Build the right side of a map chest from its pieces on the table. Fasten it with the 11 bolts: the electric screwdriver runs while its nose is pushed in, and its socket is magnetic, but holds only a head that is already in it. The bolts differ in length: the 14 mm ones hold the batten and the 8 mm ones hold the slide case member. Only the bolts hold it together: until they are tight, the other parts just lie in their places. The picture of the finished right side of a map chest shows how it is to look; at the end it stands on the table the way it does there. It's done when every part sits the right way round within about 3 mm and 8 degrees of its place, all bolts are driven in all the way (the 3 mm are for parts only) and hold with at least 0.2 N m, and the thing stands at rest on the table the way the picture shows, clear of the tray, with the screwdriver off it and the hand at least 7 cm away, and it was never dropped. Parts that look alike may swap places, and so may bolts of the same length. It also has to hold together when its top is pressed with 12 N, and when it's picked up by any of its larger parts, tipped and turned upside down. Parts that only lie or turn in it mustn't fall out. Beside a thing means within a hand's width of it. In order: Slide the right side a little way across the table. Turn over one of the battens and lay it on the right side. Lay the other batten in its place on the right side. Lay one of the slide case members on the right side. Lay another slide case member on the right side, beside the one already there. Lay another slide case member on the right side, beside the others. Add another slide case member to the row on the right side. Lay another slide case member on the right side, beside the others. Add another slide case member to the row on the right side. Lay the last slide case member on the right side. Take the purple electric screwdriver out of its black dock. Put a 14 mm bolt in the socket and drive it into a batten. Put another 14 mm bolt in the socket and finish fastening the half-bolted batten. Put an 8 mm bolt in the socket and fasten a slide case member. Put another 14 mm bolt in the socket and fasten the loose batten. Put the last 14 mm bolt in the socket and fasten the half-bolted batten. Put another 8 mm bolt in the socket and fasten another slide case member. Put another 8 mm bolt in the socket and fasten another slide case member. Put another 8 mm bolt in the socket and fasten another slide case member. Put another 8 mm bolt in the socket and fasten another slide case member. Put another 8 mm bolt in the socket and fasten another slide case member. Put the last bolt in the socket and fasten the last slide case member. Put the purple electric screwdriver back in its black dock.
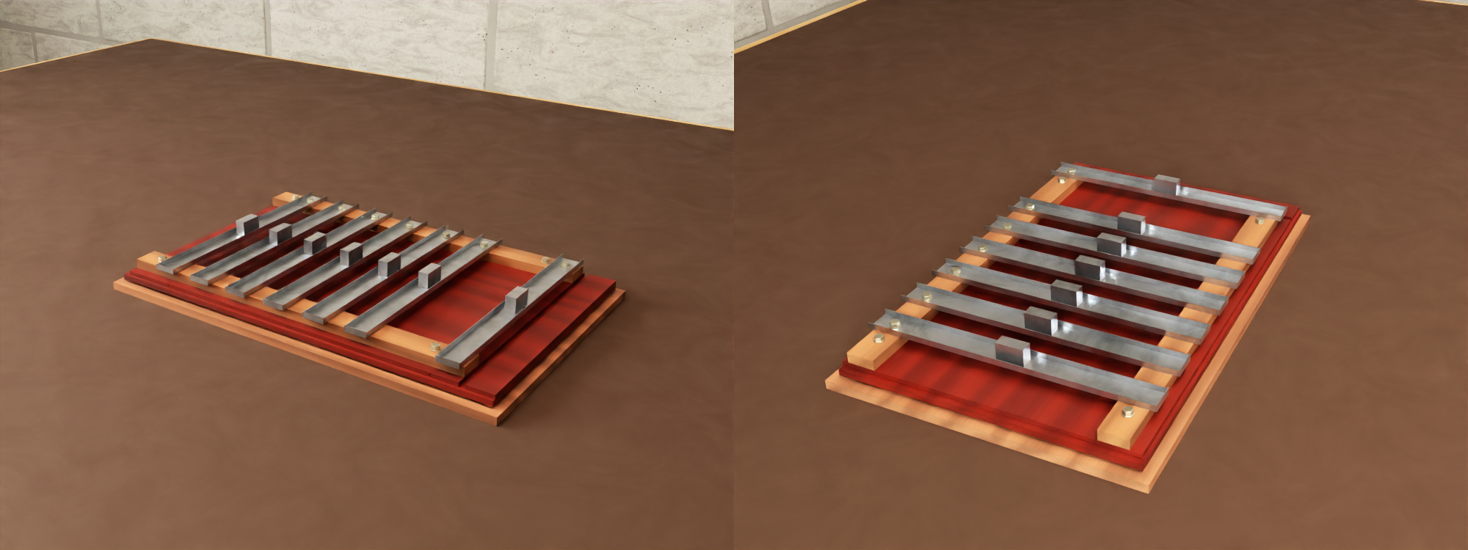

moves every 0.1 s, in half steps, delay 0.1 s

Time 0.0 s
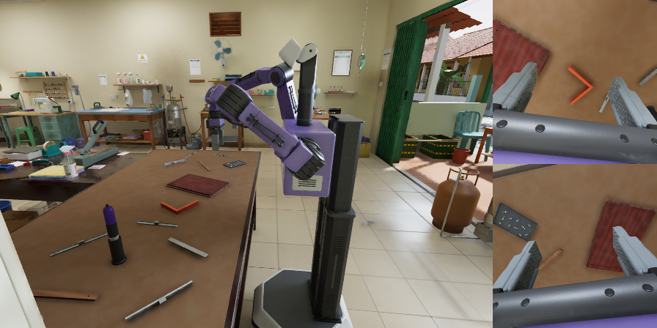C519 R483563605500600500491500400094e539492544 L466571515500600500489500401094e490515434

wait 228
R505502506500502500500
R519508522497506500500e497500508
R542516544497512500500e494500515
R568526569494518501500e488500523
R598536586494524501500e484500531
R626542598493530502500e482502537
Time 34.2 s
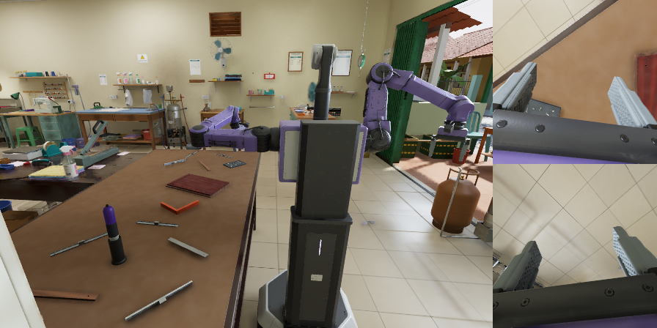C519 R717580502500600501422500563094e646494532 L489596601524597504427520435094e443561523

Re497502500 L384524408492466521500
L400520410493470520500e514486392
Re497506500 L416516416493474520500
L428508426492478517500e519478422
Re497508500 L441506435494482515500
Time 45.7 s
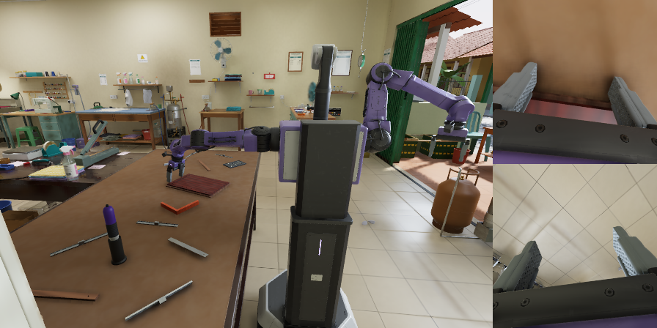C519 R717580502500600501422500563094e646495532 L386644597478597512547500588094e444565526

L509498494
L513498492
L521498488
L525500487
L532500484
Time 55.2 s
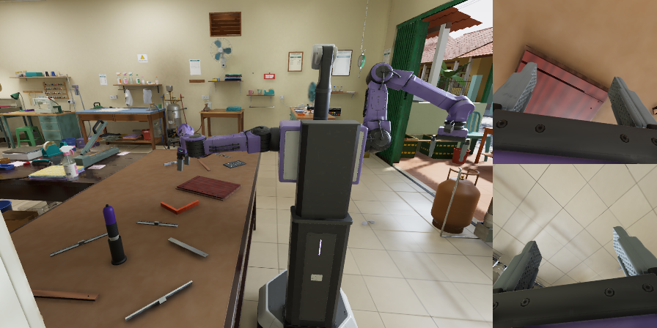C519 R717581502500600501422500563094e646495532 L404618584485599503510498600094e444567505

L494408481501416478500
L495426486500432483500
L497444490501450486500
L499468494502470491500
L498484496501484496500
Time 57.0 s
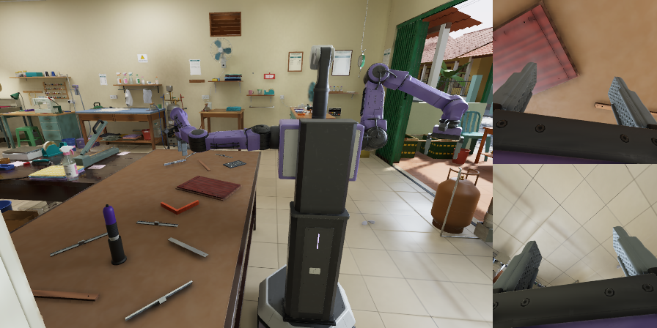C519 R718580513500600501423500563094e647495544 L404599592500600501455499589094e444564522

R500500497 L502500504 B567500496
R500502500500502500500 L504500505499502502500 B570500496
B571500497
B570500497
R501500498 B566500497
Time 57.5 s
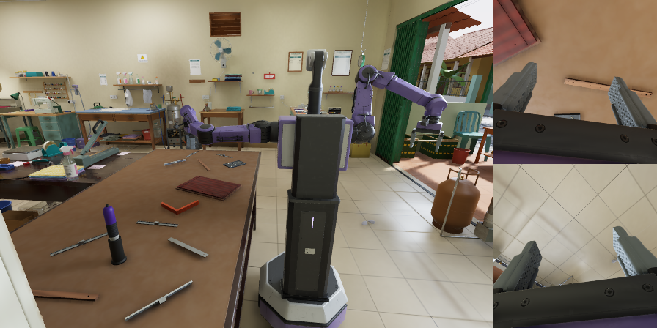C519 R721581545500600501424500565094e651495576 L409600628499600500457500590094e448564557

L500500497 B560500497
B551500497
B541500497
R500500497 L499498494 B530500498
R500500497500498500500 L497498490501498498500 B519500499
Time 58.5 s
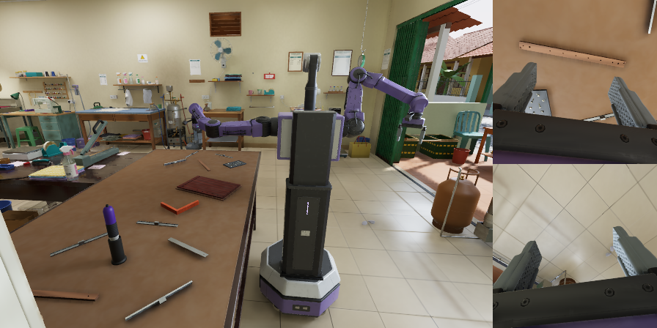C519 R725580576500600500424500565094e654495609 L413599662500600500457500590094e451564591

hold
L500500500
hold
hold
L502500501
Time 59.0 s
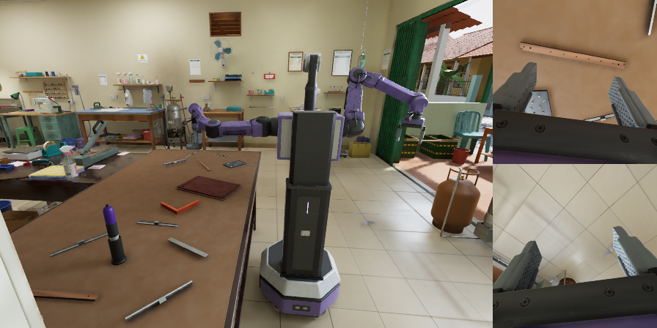C519 R725580577500600500424500565094e654495609 L413599662500600500457500590094e451564590

R498500499 L502500504
hold
R500500500 L500500500
R502500501 L500500497
hold
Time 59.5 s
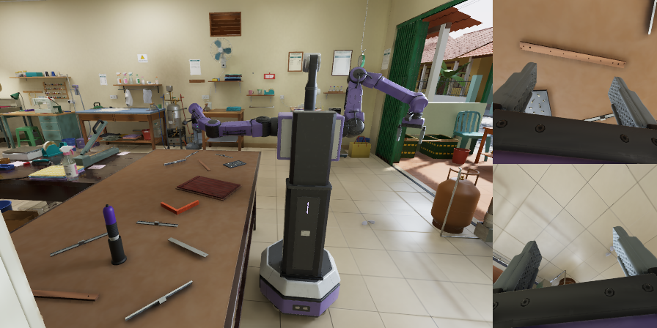C519 R725580577500600500424500565094e654495608 L413600662500600500457500590094e451564591

hold
hold
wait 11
L500502503500504500460
L500508507499512502460
L498516516499528504460
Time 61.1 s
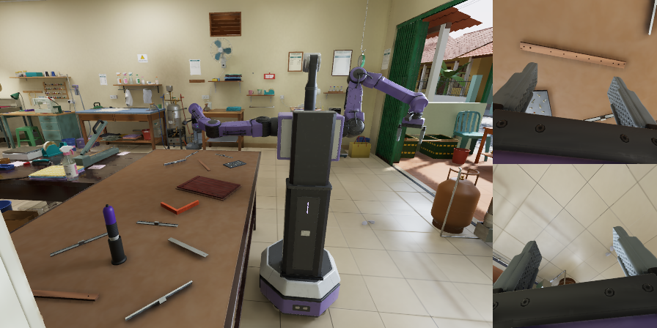C519 R725580577500600500424500565094e654495609 L413600662500600500457500590077e451564590

L496528525498546506482
L493538535498564509500
L492548544500578510500
L488556549502584511500
L489564552502588511500
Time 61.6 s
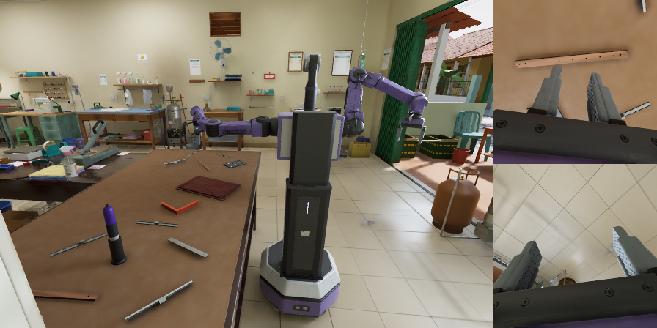C519 R725580577500600500424500565094e654495608 L412606667495600500490500600035e451564594

L489568552503588512500
L491572551506590512500
L494574551507590510500
L497576553510590510500
L497578550510586510500
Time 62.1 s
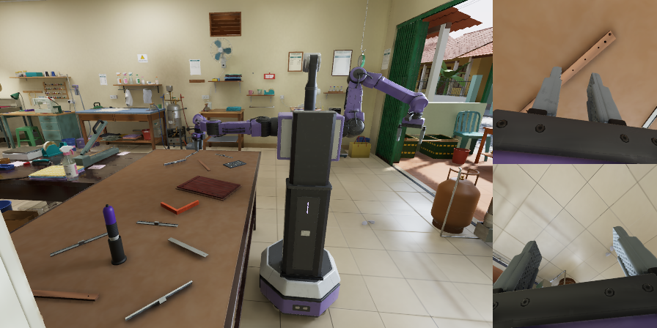C519 R725580577500600500424500565094e654495608 L409620678490599507553500585035e451564600

L497578548510576507500
L497574538508562506500
L497564528506542505500
L496550515505526504500
L496536505
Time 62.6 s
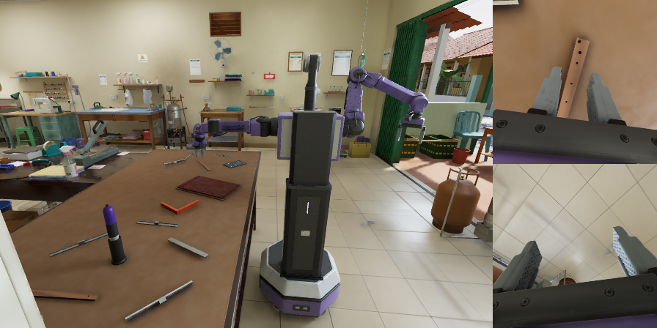C519 R725580577500600500424500565094e654495608 L408636688491598517588500547035e452564606

L499522502
hold
hold
hold
hold
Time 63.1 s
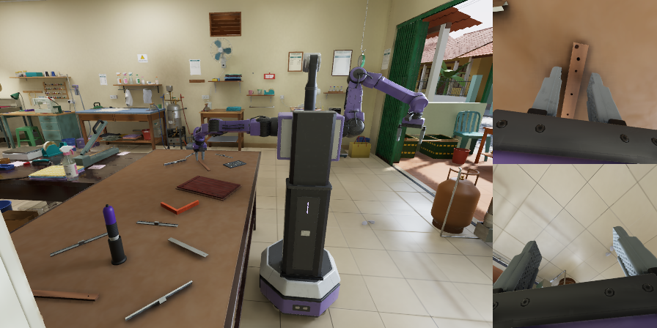C519 R725580577500600500424500565094e654495608 L408641688491598519591500542035e453564608

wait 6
L500504500
L501508498
L501512498
L501512498
L500512500
L500510500
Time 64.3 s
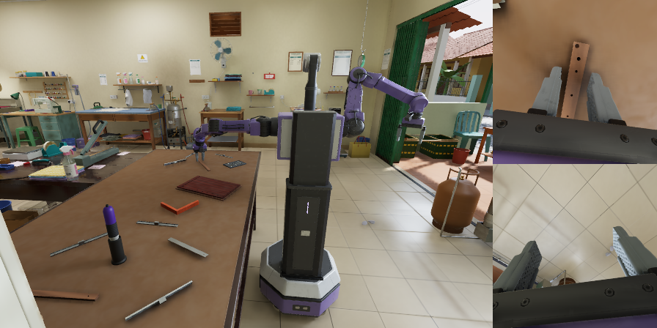C519 R725580577500600500424500565094e654495609 L408643688491598519591500542035e453564608

L500510500
L500510500
L500500500
hold
hold
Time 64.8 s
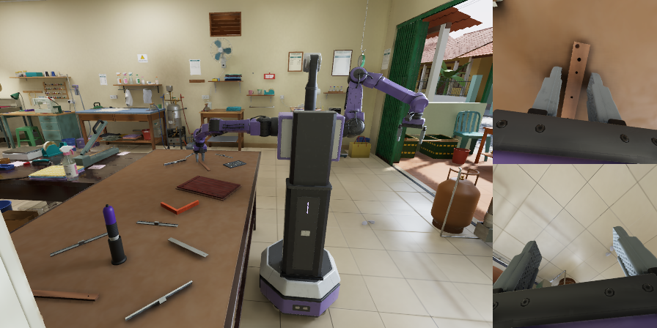C519 R725581577500600500424500565094e654495609 L408644688491598519591500543035e453564609

hold
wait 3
L500498500
L500496500
hold
L500498500500500500464
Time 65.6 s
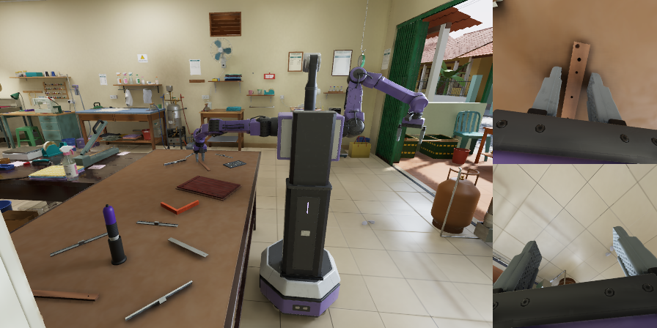C519 R725580577500600500424500565094e654495609 L408644688491598519591500542035e453564609

hold
hold
hold
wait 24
L500496500
L500488500
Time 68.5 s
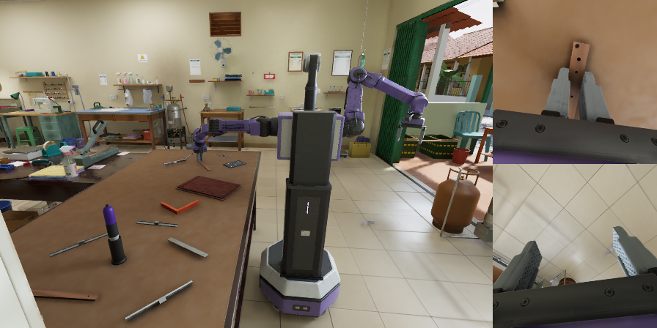C519 R725580577500600500424500565094e654495609 L408644688491598519591500542018e453564609

L502472501
L502452501
L507438500500496500500
L520426497500490500500
L541426496500480500500
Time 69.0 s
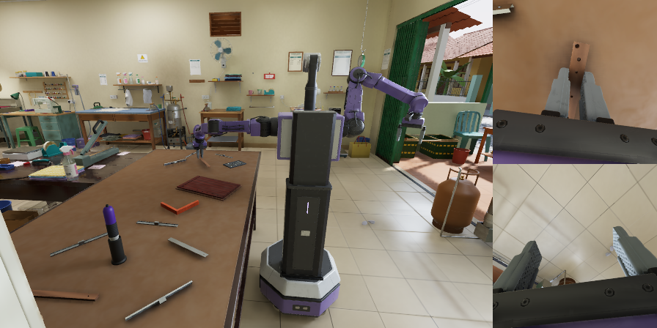C519 R725580577500600500424500565094e654495609 L409636688491598519590500543018e452564606

L566428495498466499500
L590436493498452499500
L610444490498440499500
L622450487500434500500
L631456486498432499500
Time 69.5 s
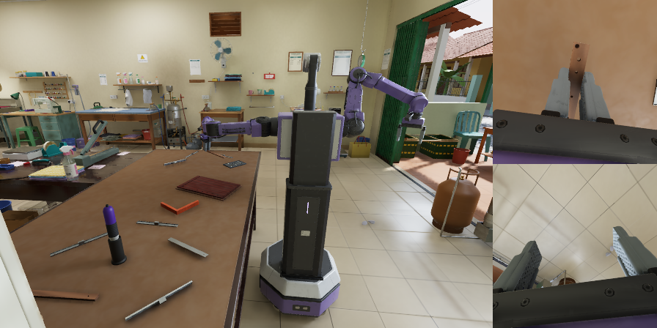C519 R725580577500600500424500565094e654495609 L425621687486598516573500568018e451565598

L632462485498432499500
L632468485498432499500
L632472485498432499500
L634478486498432499500
L628482487498436499500
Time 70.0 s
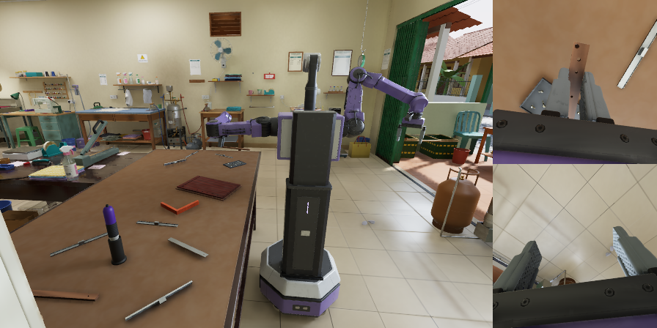C519 R725580577500600500424500565094e654495609 L452614684480598507532500595018e451565597

L614490488498442499500
L592492492498452499500
L563496493498466499500
L538498496498480499500
hold
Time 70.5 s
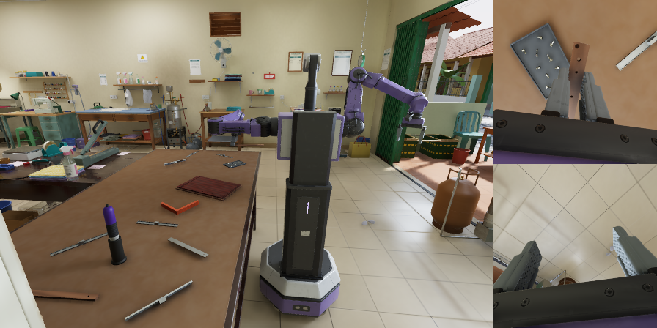C519 R725580577500600500424500565094e654495609 L473611682478598499496500600018e452563605

hold
hold
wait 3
B496500500
B486500500
B470500500
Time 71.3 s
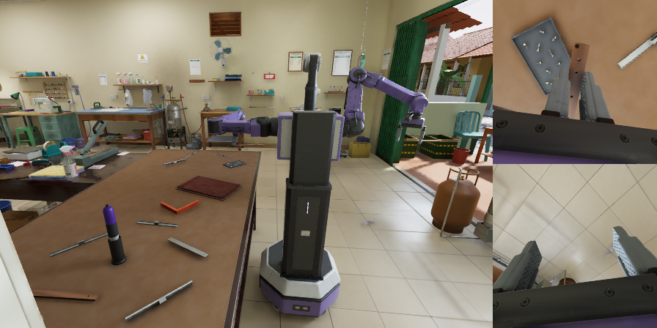C519 R725580577500600500424500565094e654495608 L474611682479598498494501600018e452562606

B455500501
B444500501
R499498492 L497496490 B438500501
L500500497 B438500500
R500500503 B443500500
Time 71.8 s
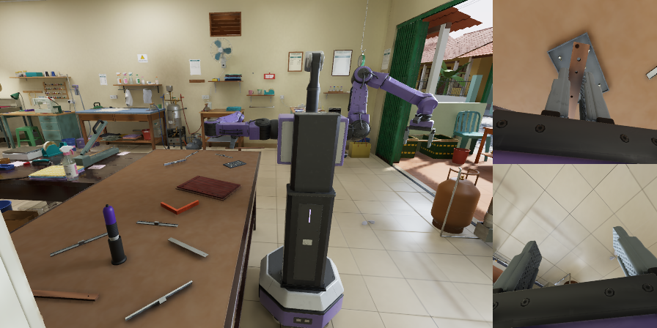C519 R723580554500600500424500565094e652495586 L471611659479598498494501600018e450562584

B453500500
L502500504 B467500500
B483500500
hold
L501504508
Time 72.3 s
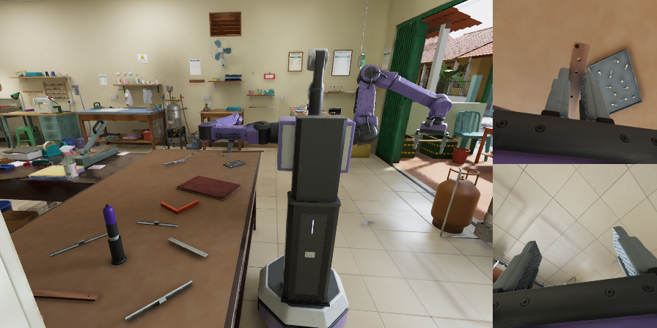C519 R720580533500600501424500565094e649495565 L469611637479598499494500600018e447562563

hold
hold
hold
hold
hold
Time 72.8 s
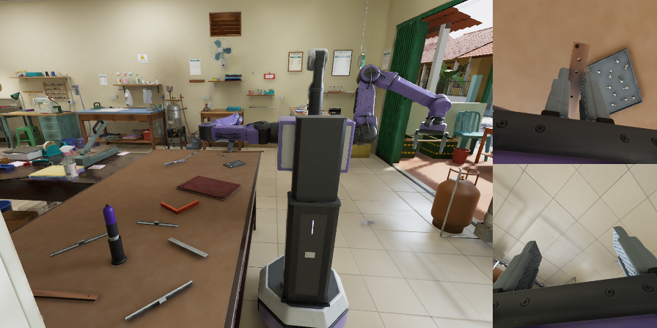C519 R720580534500600500424500565094e649495566 L469611638479598498494501600018e447562564

hold
hold
hold
hold
hold
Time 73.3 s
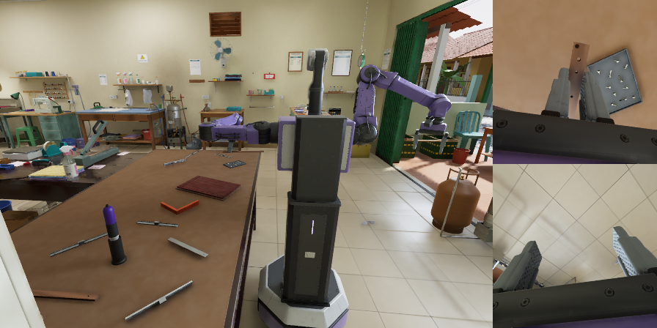C519 R720580534500600500424500565094e649495566 L469611639479598498494501600018e447562564

hold
hold
hold
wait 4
R499500502500500500462
R492500514504498505500e499504512
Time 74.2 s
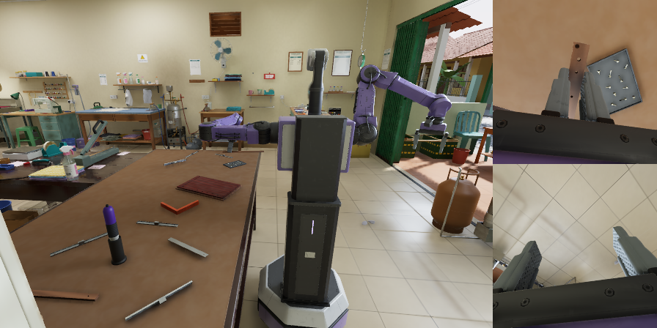C519 R720580534500600500424500565094e649495566 L469611639479598498494501600018e447562564

R483502532507494510500e498508519
R469502561514488518500
R457504590519484524500e491506516
R450504615524480531500e492506517
R448506629525480534500
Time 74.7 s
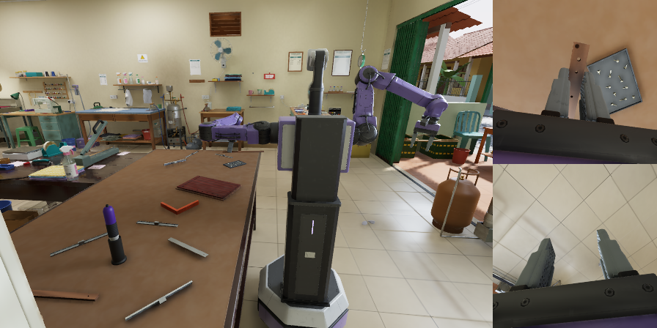C519 R715581545490599508420487559056e648496568 L469611639479598498494501600018e447562564

R449510634525480534500e500500500
R448512631521482531500e502498497
R441510624520484530500e495508516
R432508619518484529500
R423508615517486528500e483506512
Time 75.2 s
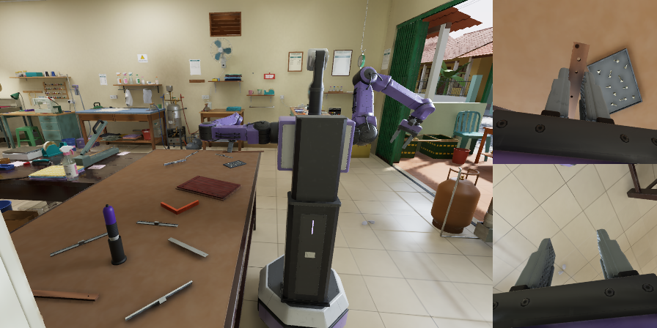C519 R703583572466592519419461544056e647497570 L469611639478598498494501600018e447562564

R416508612515486526500
R409508604513486525500
R401510598513486525500e479496494
R392512589513488525500
R386516582512488527500e478498496
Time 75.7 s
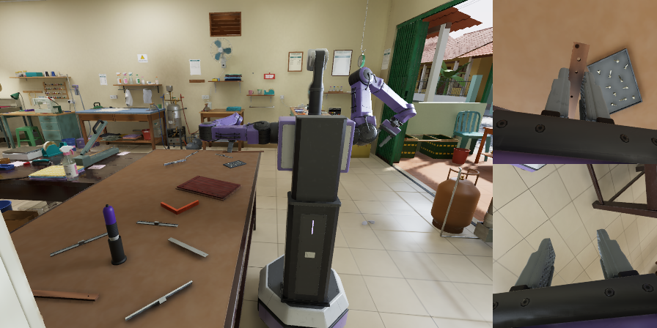C519 R685585594447582522424443531056e643497571 L469611639479598498494501600018e447562564

R381518571511488526500
R380520562509486527500e488500499
R376522551511486528500
R374524540510486530500e499500504
R371524531511486531500
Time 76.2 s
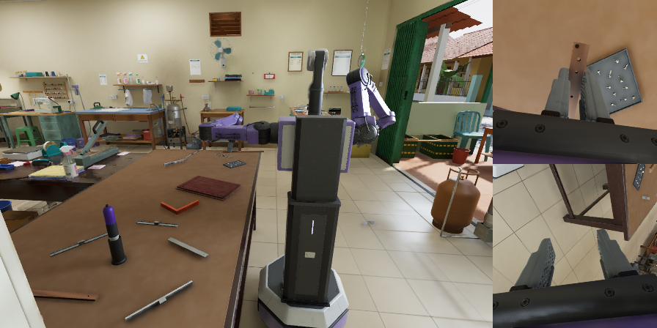C519 R660589607431569521434427520056e639497571 L469611639479598498494501600018e447562564

R373524525510484533500e515508516
R372528523509482537500
R372532523510480540500e539528545
R376538534509480542500
R382540546507480543500
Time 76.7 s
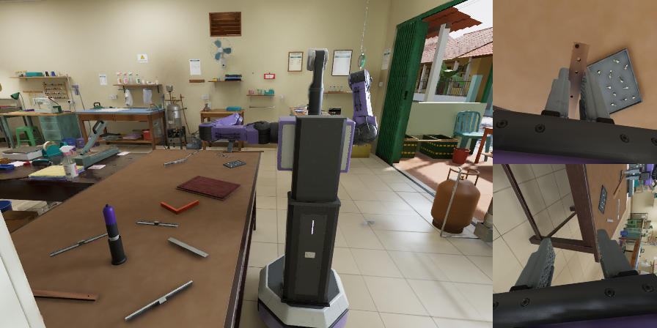C519 R633595613413548515453412507056e643499575 L469611639479598498494501600018e447562564

R390542560506482542500
R397542567504482541500
R402540574504484538500e537596583
R405538576502484537500
R409536574500486533500
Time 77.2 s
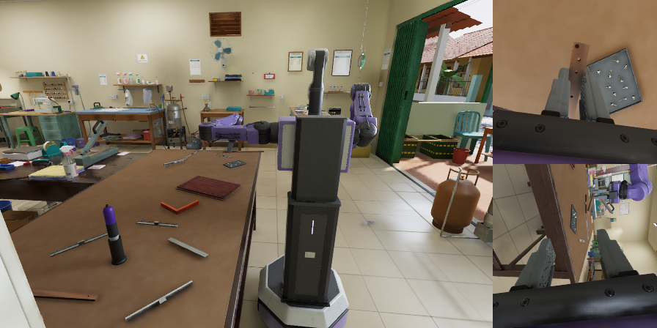C519 R610604625402520502480402500056e654514591 L469611639479598498494501600018e447562563

R417534567500488530500
R435528553500490523500e498586546
R454522538500494517500
R474514521
R488506509
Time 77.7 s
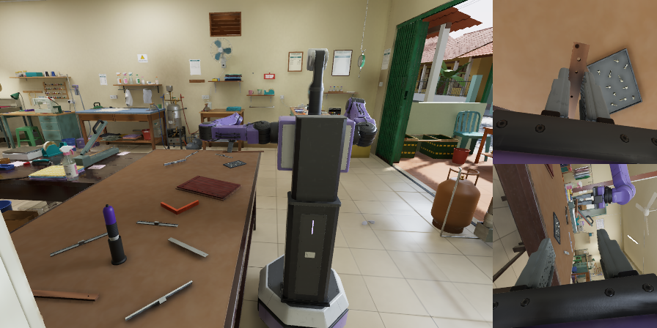C519 R595611638400500493500400499056e655536604 L469611639479598498494501600018e447562564

R498502503502500501500
hold
hold
hold
R497500500
R487500500
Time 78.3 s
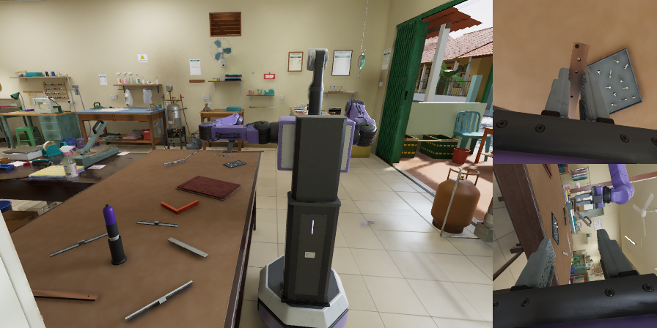C519 R594611638400500493500400499056e655536605 L469611639479598498494501600018e447562564

R469500501
R441500505e465502506
R414500510
R392500514
R381500515e433512509
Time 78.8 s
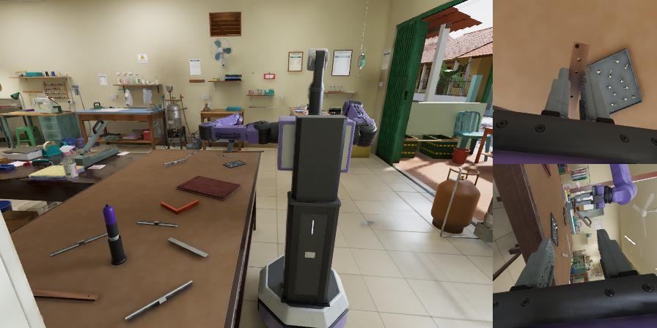C519 R586611639400500493500400499056e651537606 L469611639478598498494501600018e447562564

R376500514
R374498515
R372498516
R372498516
R381500515e454530505
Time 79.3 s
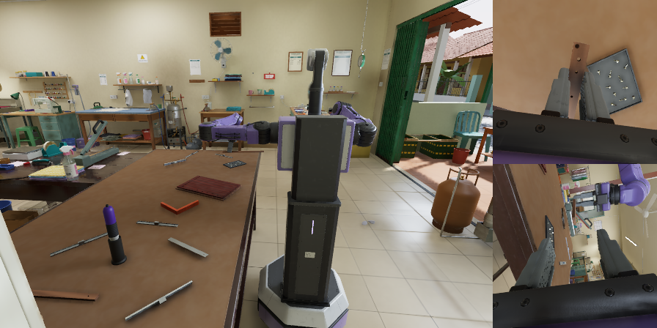C519 R560611642400500493500400499056e637541607 L469611639479598498494501600018e447562564

R395500513e469534504
R420500510e488532506
R445500506
R470498503e503514502
hold
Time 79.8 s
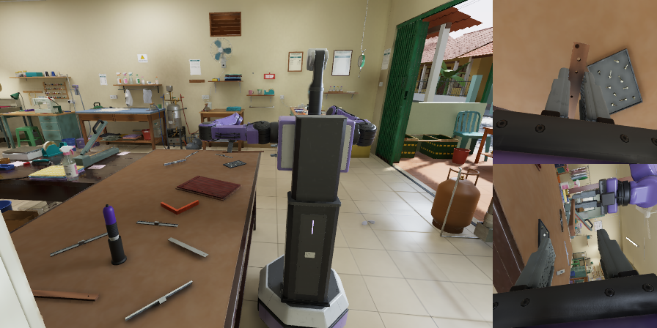C519 R539611644400500493501400499056e630547608 L469611639479598498494501600018e447562564

R497500500
hold
hold
hold
R498500499
R491500498
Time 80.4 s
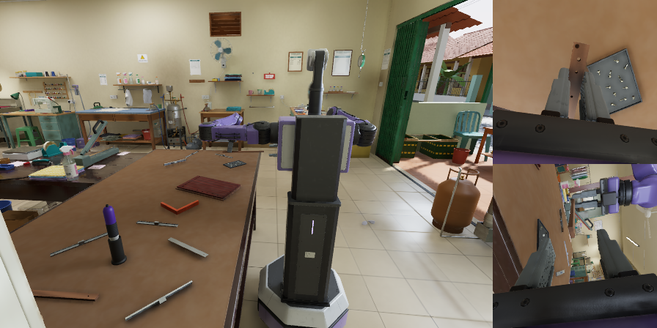C519 R538611644400500493500400499056e631548608 L469611639479598498494501600018e447562564

R481500498e499508502
R468500496
R458500496e492520501
R448502496
R444502495e487530500
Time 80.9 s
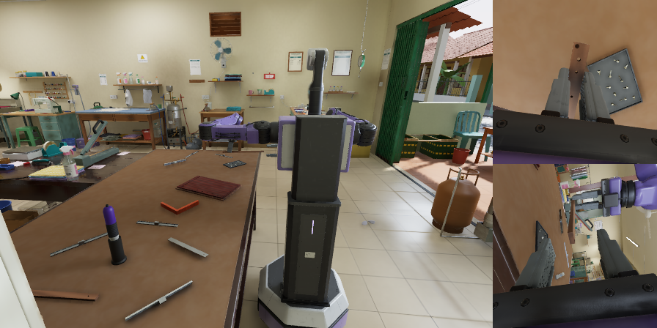C519 R532611644400500493500400499056e630550609 L469612639479598498494501600018e447562564

R447502497e490530503
R458502499500502500500 Le500496500
R472502501e499522502
hold
R492498501
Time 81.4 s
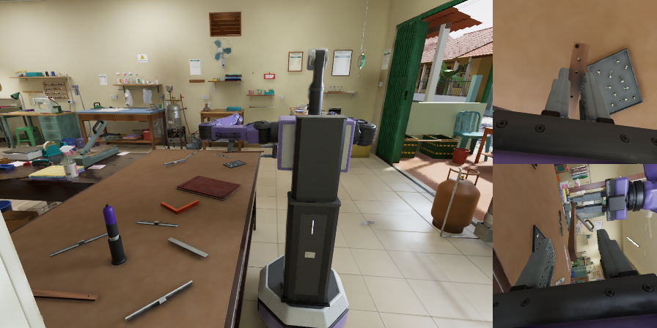C519 R522612643400500494500400499056e627556609 L469612639479598498494501600018e447562564

hold
hold
R501500498500500500460
R501500498500500500460
R501500498500500500460
